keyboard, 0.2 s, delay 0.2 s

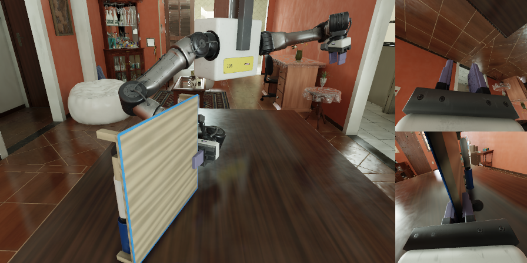R -13 350 611, -41 -1 -91, -91 1 41, 10. L 659 128 1174, 24 97 9, -36 0 93, 34. Base. Camera 466, 0 39 92, 100 -1 0

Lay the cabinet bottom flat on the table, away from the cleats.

R> d1 r1 w4 x10
